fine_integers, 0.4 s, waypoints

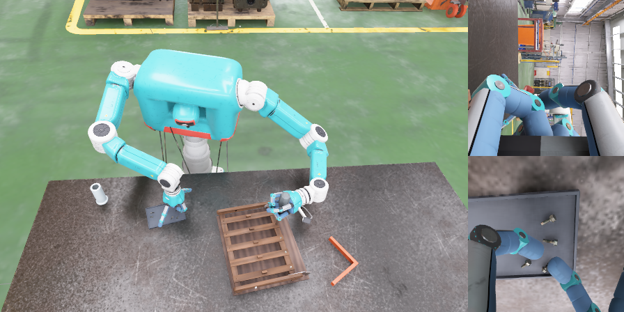R 448 42 24, 1 0 -100, 35 94 0, 10, tips 0 -12 111, 96 0 108, 0 12 111, -96 0 109. L 483 398 186, 58 -81 0, 59 43 69, 0, tips 0 0 114, 6 0 78, 0 -11 77, -8 0 77. Base. Camera 1047 340 1105, -65 -8 -76, -18 98 4
44828,4152,2378,5508,30820,18,1036,0,-1198,11116,9638,0,10824,0,1178,11137,-9594,0,10879,48313,39789,18623,11825,10373,-1503,0,0,-25,11362,593,0,7752,0,-1054,7697,-772,0,7707,0,0,0

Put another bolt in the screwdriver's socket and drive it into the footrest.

44842,4182,2362,5508,30824,16,1044,0,-1238,11112,9692,0,10867,0,1157,11134,-9612,0,10915,48300,39832,18209,11832,10392,-1502,0,0,-45,11353,2044,0,1652,200,-2253,1718,-2129,-200,1691,-8,4,1
